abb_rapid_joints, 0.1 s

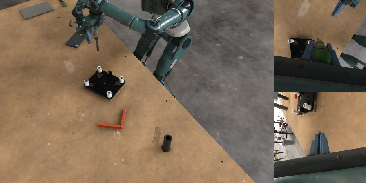R joints 72 49 -89 89 -51 46 -20, 504 -106 93, 7 80 -59, 59 -51 -62, 4. L joints 99 22 -77 78 -80 94 -16, 523 47 296, 7 -25 -97, -96 -27 0, 33. Torso joints 337. Base. Camera 987 1182 1256, -34 -52 -78, -83 55 0
T_ROB_R: MoveAbsJ [71.9,49.3,-88.7,89.4,-50.6,45.5,-19.8], vmax, fine, tool0;
T_ROB_R: g_MoveTo 3.6;
T_ROB_L: MoveAbsJ [99.4,22.4,-77.3,78.2,-80.1,93.8,-15.9], vmax, fine, tool0;
T_ROB_L: g_MoveTo 32.8;
Set_torso [337.2];
Set_base [0.0,0.0,0.0];

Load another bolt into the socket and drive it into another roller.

T_ROB_R: MoveAbsJ [63.1,46.1,-79.9,88.5,-46.5,42.9,-41.1], vmax, fine, tool0;
T_ROB_R: g_MoveTo 0.0;
T_ROB_L: MoveAbsJ [100.5,20.6,-76.7,78.4,-79.4,94.4,-13.5], vmax, fine, tool0;
T_ROB_L: g_MoveTo 0.5;
